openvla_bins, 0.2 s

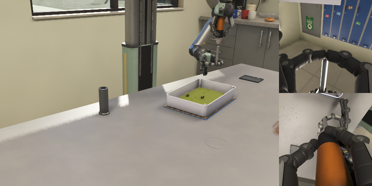R 402 -297 1426, -5 92 39, -93 -19 32, 30, tips 0 -20 144, 23 8 147, 0 28 146, -23 7 147. L 395 -146 1483, 15 35 -92, 99 -4 15, 0, tips 0 9 129, 23 -78 145, 0 -5 131, -23 -78 145. Base. Camera 514, 1 -94 -35

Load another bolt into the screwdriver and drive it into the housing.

128 128 128 128 128 128 30 128 128 128 128 128 128 128 128 128 128 128 128 128 128 128 128 128 128 0 128 130 129 128 128 128 128 125 129 128 128 128 128 128 128
